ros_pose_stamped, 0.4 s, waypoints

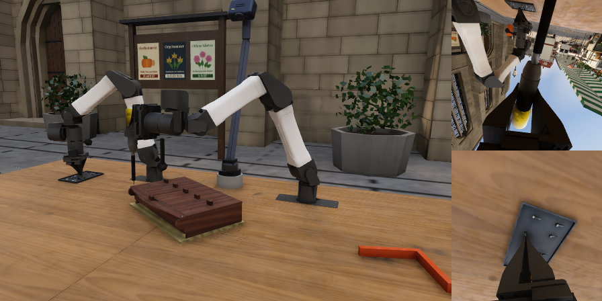R 134 -612 15, 0 0 -100, -52 85 0, 1. L 321 -198 226, -24 -97 1, 97 -24 2, 29. Camera 1119 433 368, -91 -37 -19, -38 93 1
right_pose: {position: {x: 0.1342, y: -0.6121, z: 0.0150}, orientation: {x: 0.270, y: -0.963, z: 0.000, w: 0.001}}
right_gripper: {position: 0.0015}
left_pose: {position: {x: 0.3213, y: -0.1975, z: 0.2264}, orientation: {x: 0.556, y: 0.428, z: -0.556, w: 0.444}}
left_gripper: {position: 0.0292}

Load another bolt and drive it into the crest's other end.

right_pose: {position: {x: 0.1406, y: -0.6112, z: 0.0288}, orientation: {x: 0.241, y: -0.970, z: 0.023, w: -0.015}}
right_gripper: {position: 0.0000}
left_pose: {position: {x: 0.3213, y: -0.1975, z: 0.2263}, orientation: {x: 0.556, y: 0.429, z: -0.556, w: 0.443}}
left_gripper: {position: 0.0243}
